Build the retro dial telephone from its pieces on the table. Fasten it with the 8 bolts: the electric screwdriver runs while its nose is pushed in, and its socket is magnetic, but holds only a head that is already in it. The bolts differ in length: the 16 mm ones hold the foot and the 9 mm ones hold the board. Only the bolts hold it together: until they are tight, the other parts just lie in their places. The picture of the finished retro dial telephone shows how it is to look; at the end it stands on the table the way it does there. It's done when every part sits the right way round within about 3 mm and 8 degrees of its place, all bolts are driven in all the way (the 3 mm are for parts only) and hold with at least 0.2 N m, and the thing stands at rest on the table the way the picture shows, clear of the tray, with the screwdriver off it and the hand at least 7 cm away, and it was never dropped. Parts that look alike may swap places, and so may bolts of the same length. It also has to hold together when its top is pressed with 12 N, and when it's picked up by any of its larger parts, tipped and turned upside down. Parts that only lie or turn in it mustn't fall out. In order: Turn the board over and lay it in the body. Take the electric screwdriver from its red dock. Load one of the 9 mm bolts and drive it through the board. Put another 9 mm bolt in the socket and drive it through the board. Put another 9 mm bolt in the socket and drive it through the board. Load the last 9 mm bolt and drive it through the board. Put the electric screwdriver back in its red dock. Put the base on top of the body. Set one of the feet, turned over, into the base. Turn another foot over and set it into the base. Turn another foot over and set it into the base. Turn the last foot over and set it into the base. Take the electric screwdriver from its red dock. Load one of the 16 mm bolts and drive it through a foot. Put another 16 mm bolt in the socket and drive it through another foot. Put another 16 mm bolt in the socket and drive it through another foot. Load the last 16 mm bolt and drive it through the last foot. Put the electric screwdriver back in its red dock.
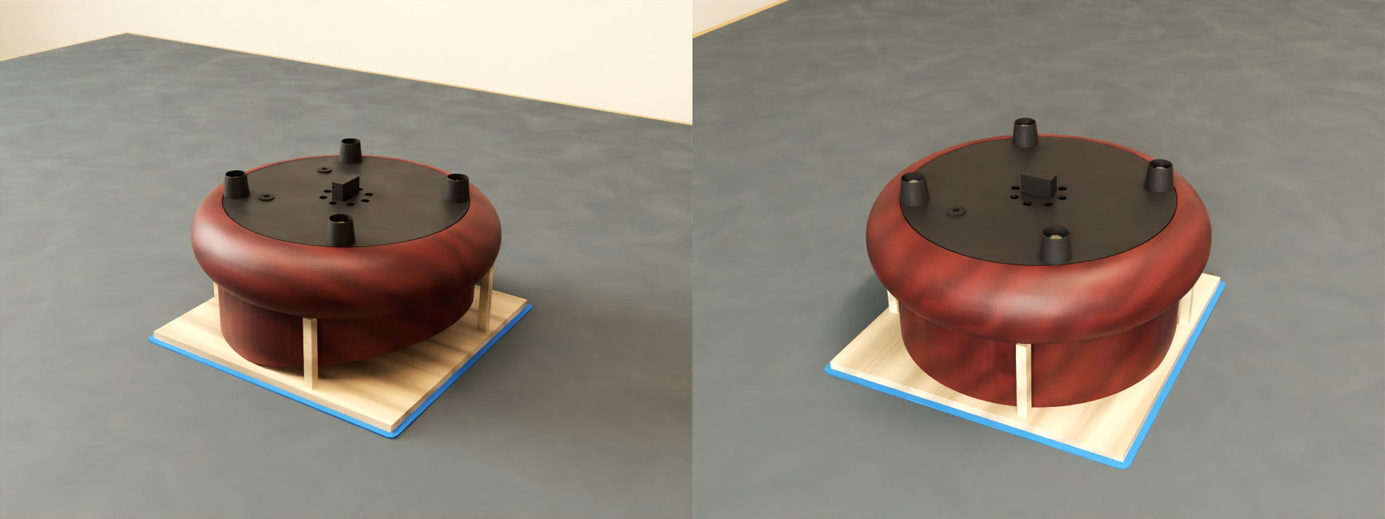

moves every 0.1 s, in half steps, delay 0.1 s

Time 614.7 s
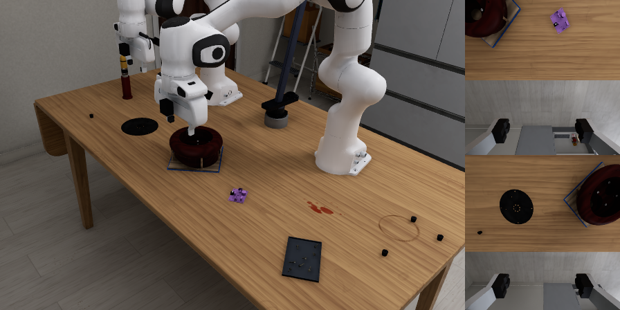C532 R420638613499600499566500425080e480550709 L468643513499600500566500425080e571557564

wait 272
L504504502500502500500
L515518506500506500500
L531536512500514500500
L550554520500524500500
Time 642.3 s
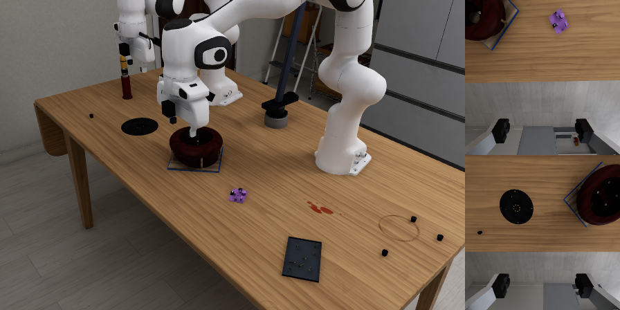C532 R420639612499600499566500425080e480550709 L470646514499600500563500423080e572557564

L562564523500532500500
L566572525500536500500
L568574524500538500500
L565574526500538500500
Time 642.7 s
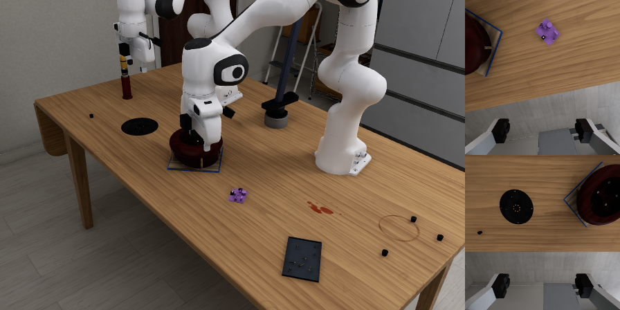C532 R420639613499600499566500425080e480550709 L483660519500600500543500410080e577554567

L562574526500538500500
L561578524500538500500
L558580521500538500500
L554584519500536500500
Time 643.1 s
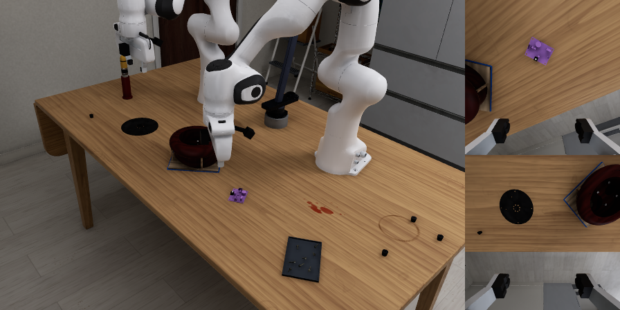C532 R420639612499600499566500425080e480550709 L496676524499600500515500401080e579554567

L549586518500534500500
L539580516500524500500
L530568513500512500500
L516552508
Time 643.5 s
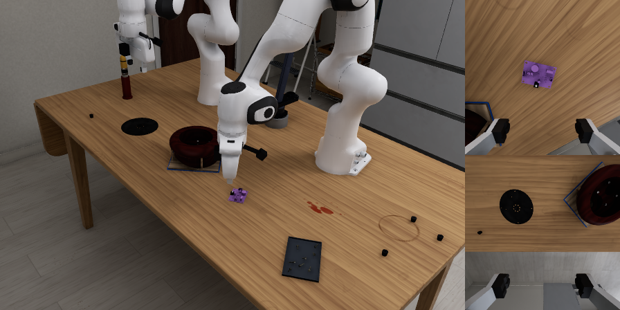C532 R420638613499600499566500425080e480550709 L505693527500600500494500400080e574556563

L507536502
L500518500
L500506500
hold
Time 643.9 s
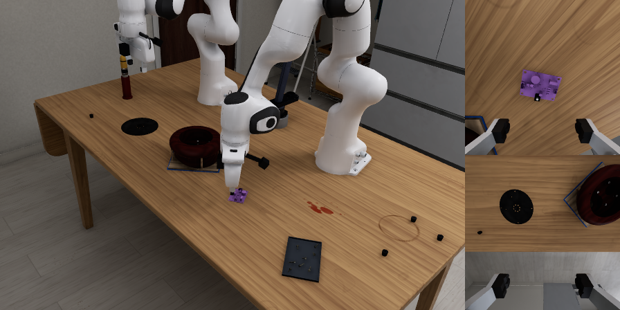C532 R420639612499600499566500425080e480550709 L507699528500600500494500400080e569559560

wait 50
L502510503500508500500
L505522506500518500500
L509534508500526500500
L508538507500530500500
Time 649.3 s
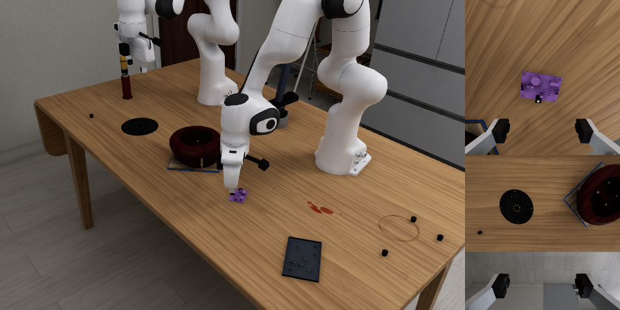C532 R420638613499600499566500425080e480550709 L507702529500600500487500401080e567560559

L506538505500522500500
L502534503500510500500
L501522502
hold
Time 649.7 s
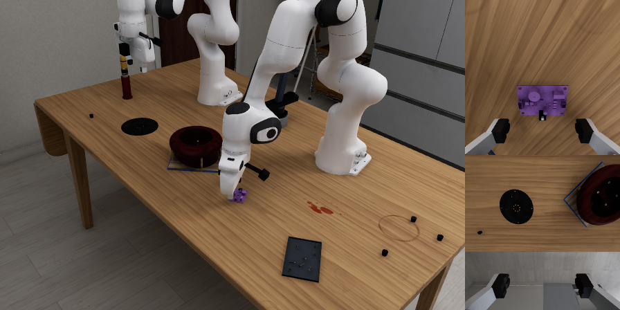C532 R420638613499600499566500425080e480550709 L508709530500600500472500404080e562564555

hold
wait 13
L500502500
L500506500
L500510500
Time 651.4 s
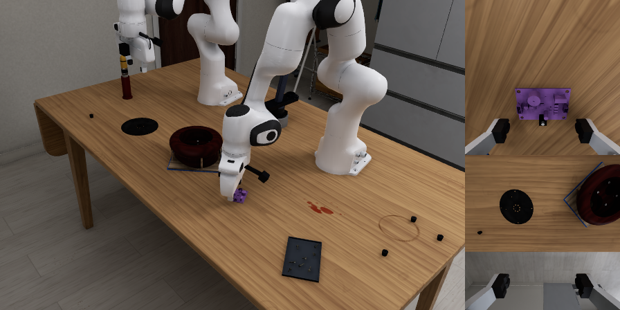C532 R420639613499600499566500425080e480550709 L508710530500600500472500404080e562564554

L500510500
L500510500
L500512500
L500512500
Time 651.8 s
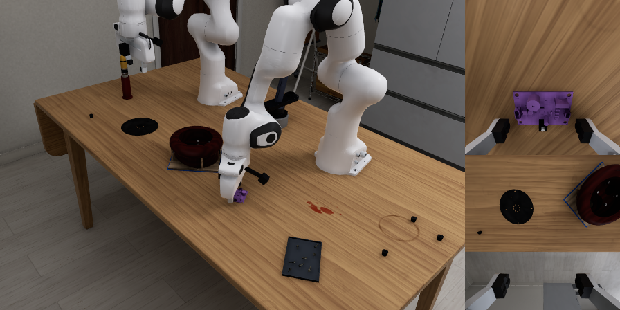C532 R420638613499600499566500425080e480550709 L508712530500600500472500404080e560566554

hold
hold
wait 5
L500502500
hold
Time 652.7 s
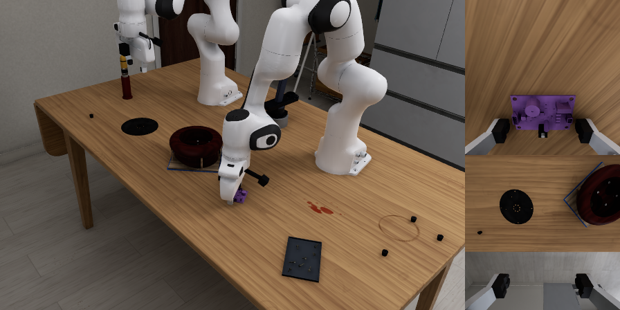C532 R420639613499600499566500425080e480550709 L508714530500600500472500404080e559567553

L500502500
L500502500
hold
hold
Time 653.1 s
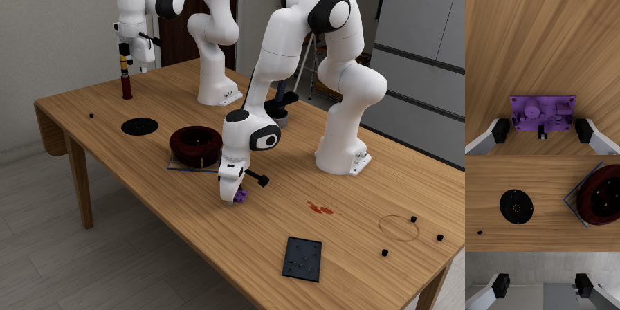C532 R420639612499600499566500425080e480550709 L508714530500600500472500404080e558567553

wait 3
L500500500500500500460
L500500500500500500460
L500500500500500500460
L500500500500500500460
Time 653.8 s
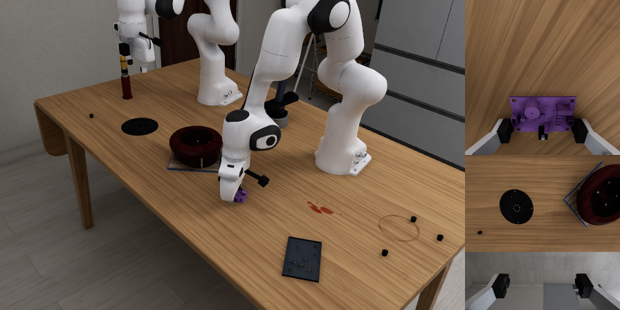C532 R420639612499600499566500425080e480550709 L508714530500600500472500404067e558567553

L500500500500500500490
L500500500500500500490
L500500500500500500490
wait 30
R503502498499502498500
R520508490496506495500
R537518480490514490500
R551524472479528478500
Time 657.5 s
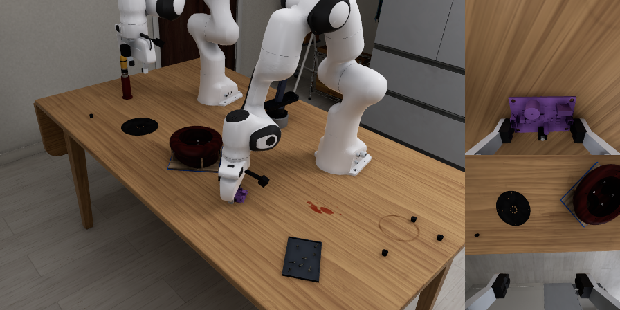C532 R422640611501600497564497423080e480550709 L508714530500600500472500404066e558567553

R559528468472544466500 L500496500
R565530466469552456500 L500482500
R568532464470554450500 L498464501502502503500
R565530464472552443500 L493448508510506510500
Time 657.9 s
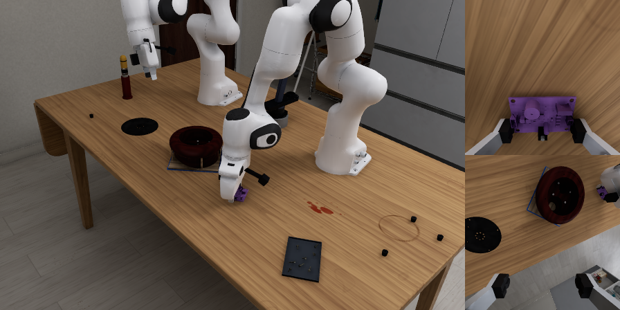C532 R435646604522594474532468411080e481550709 L508712530499600500472500404066e559566553

R564528465477548442500 L492440513518508517500
R553522470483538450500 L490442517525512524500e567472492
R544516475488528457500 L492448519529514528500
R534514479490524460500 L491452522530514530500
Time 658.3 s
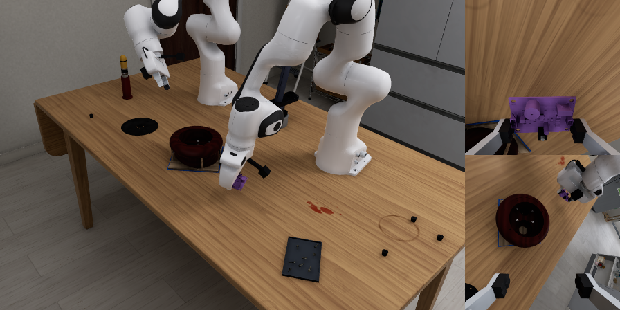C532 R447651597542576451488451414080e479550706 L507700533487598514464508407066e572560553

R538516477489522458500 L491446522531514532500
R544516475491522454500 L488438527536516538500e546480521
R545518474492522449500 L483434530538518544500
R552518469492522439500 L479426538541518552500
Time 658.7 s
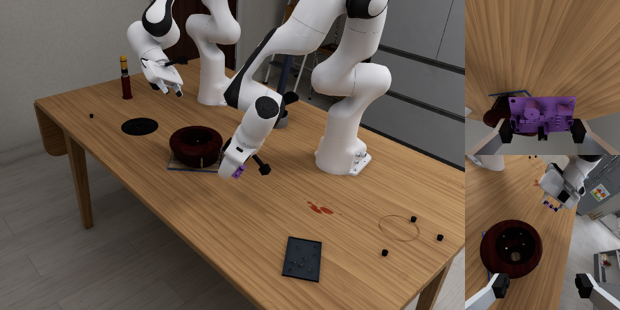C532 R456655592554557438459454421080e477551701 L505689538467587537451518415066e583556554

R558522464492522429500 L476416545546518561500
R563522460493518423500 L470408550547518570500
R563520458494514422500 L467408552546516575500
R559516456495508434500 L466414555543512575500
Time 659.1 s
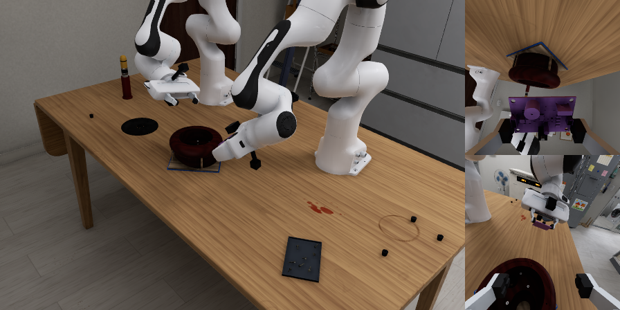C532 R468659585564523427430479432080e471554690 L500672548444552565432516428066e586553562

R558514457496504451500 L465422556544508572500
R547512462496502471500 L465436556535504556500e535534399
R537508470 L464452552524500535500
R525502476 L466468545510500517500
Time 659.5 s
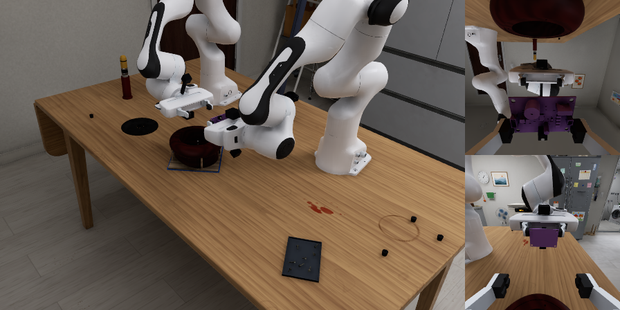C532 R479662576566502425425500434080e466561677 L493658559434506575425501434066e592557546

R522500479 L474482535
R518502481 L480494523
R517500482 L483498520
R513500488 L488500514
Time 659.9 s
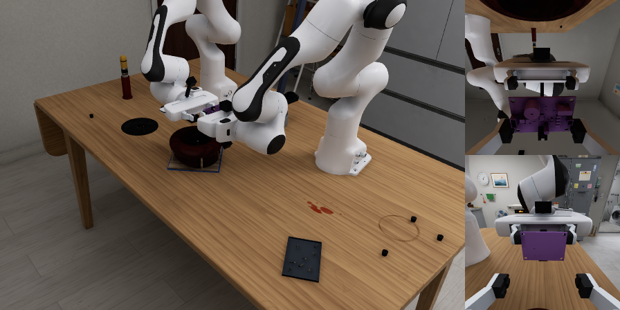C532 R483663571566501425425500434080e466562674 L488655566434500575425500434066e591558544

L495500506
hold
hold
hold
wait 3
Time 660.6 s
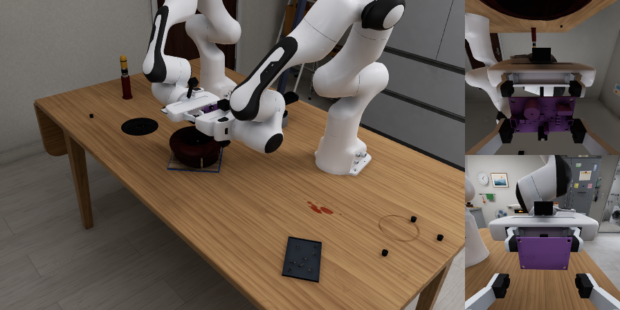C532 R484663570566501425425500434080e467563674 L486655567434500575425500434066e591559544

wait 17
R502500496
R505500494500502500500
R508500491
R507500490499502498500
R507500490499502498500
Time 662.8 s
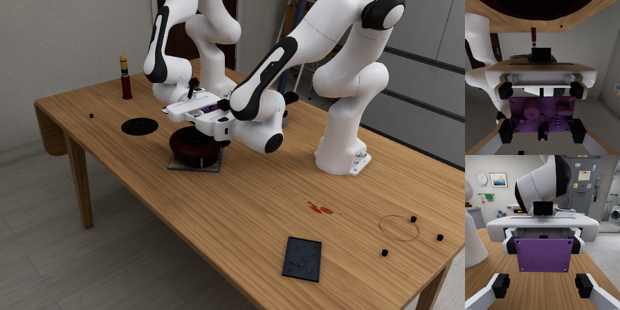C532 R485663569565501424424500435080e467563673 L486655567434500575425500434066e591559544

R507500490
R507500490498504501500
R505502494
R505500496
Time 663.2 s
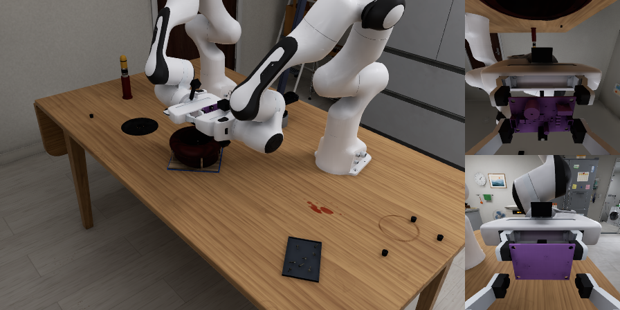C532 R487663567564500423423499436080e467564672 L486655567434501575425500434066e591559544

hold
hold
hold
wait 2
R500500500500500500460
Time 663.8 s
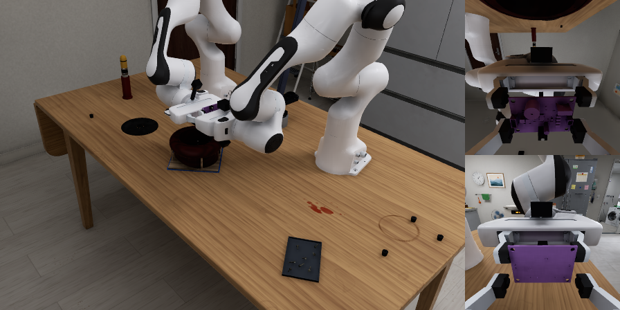C532 R487663566563500423423499437080e467564672 L486655567434500575425500434066e591559544

R500500500500500500460
R500500500500500500460
R500500500500500500490
R500500500500500500490
R500500500500500500490
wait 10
L500500500500500500514
hold
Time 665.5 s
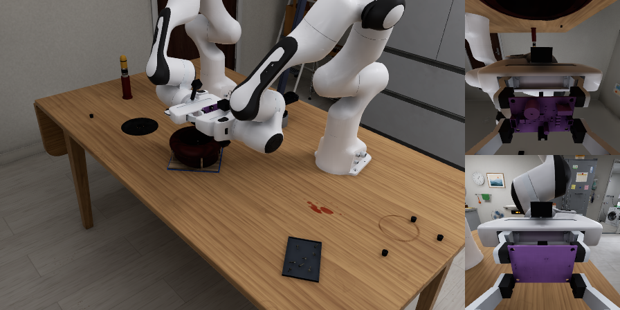C532 R487663566563500423423499437067e467564672 L486655567434501575425500434066e591559544

hold
hold
hold
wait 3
L504498495
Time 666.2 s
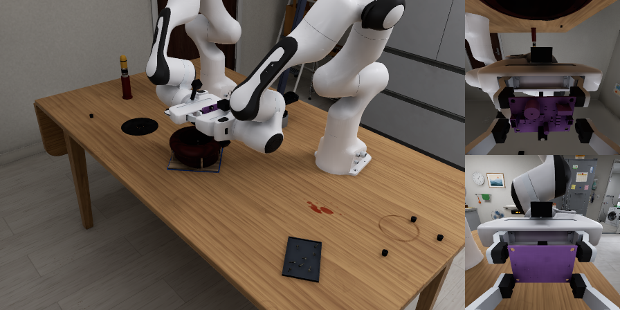C532 R487663566563500423423499437067e467564672 L486655567434500575425500434080e591559544

L510500487
L518500481
L519500478
L515498484
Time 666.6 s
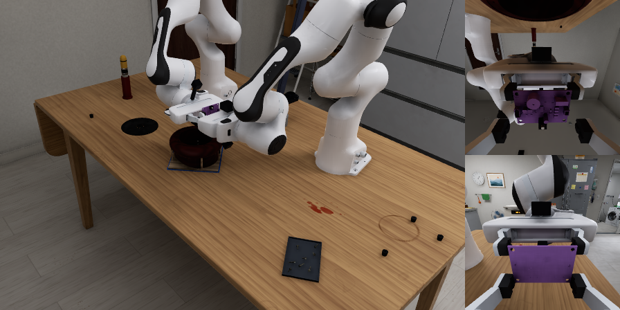C532 R487663566563500423423499437067e467564672 L489654565434501575425500434080e591558545

hold
L502500499
hold
hold
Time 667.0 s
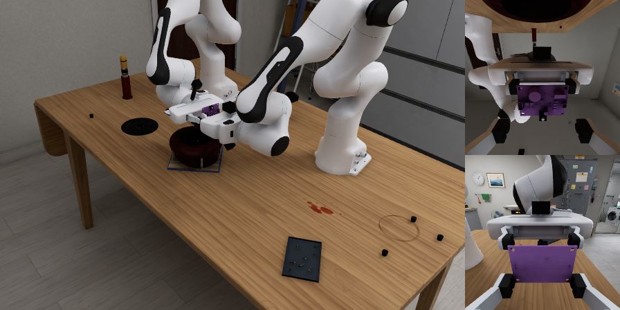C532 R487663566563500423423499437067e467564672 L490654563434501575425500434080e592557546

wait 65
R495500504501500502500 L504502492500500497500
R488502514502500506500 L514508472498500494500
R481506522508500517500 L526516448492500486500
R478510524516498535500 L538524427484498472500
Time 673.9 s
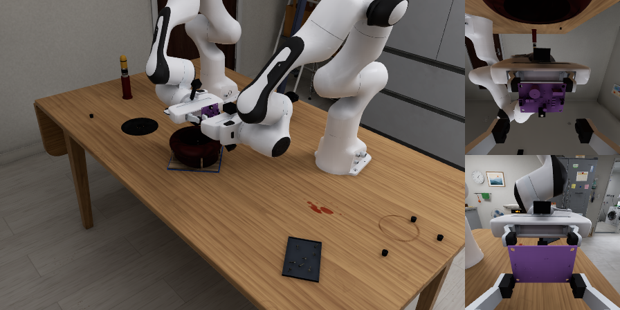C532 R486663568563502423423498437067e467563673 L492655561434502575425501434080e592557546

R481512524524494552500 L547526415480498460460
R483516528528490564500 L549528408478496457460
R484520529532488569500 L549528406476494455460
R483520528534486569500 L549530406474494455460
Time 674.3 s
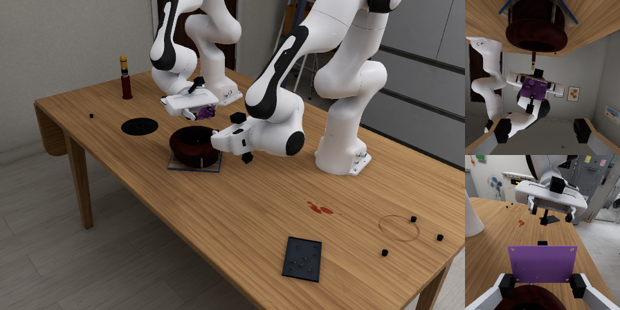C532 R482666573561533428429483432067e473558681 L501660544437528572427511432069e591553557

R485520526536482568500 L548530407475492456460
R486522525535478564500 L545528409474490459470
R487522522533478558500 L544526415476490461500
R489522518531478552500e520500497 L542524419476492465500
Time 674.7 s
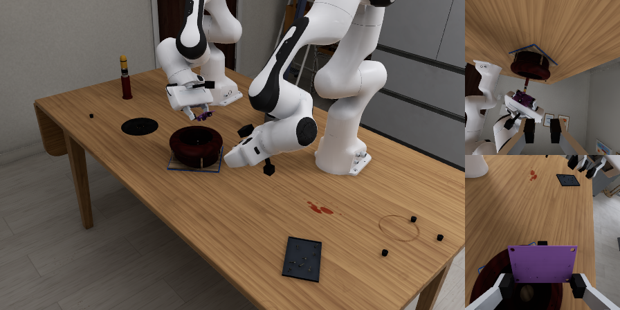C532 R478670579544574449450472418067e478555685 L511666524446558561436520425011e590552561

R492520516530478547500 L541524424478490467500
R495522516531476544500e521504492 L539524426476490468500
R495526516534474542500 L541526424475488466500
R493528518536472541500e522510476 L543530418475488466500
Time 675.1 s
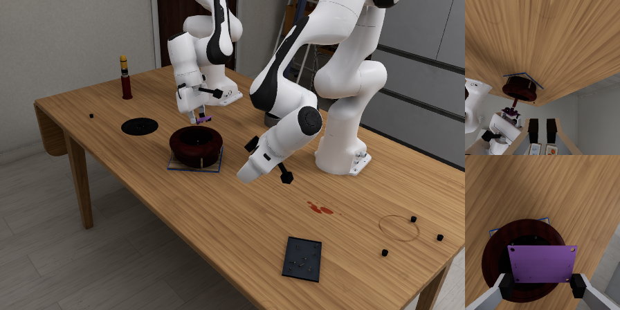C532 R476674583522594474473480406067e482556684 L519671508459578547447522418010e591553558

R488530517531478534500 L545532414471486464500
R491532514522484523500 L549536408468484464500
R494532509513492510500 L547538410467484462500
R500530503 L548542407466482465500
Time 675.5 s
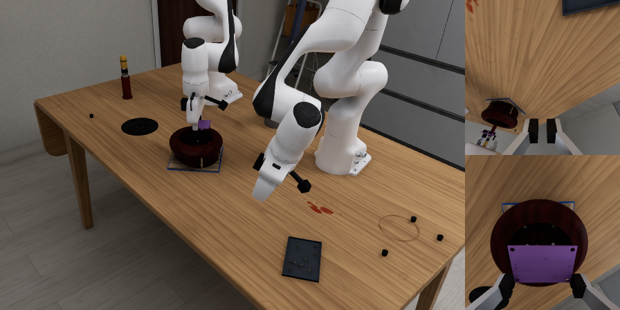C532 R474680586501600497492497400067e485558679 L529677490476593527461516409010e594555551

R500518500 L546544411467484470500
L545548414471486474500e503530440
L539550426481492482500
L533552438491496492500
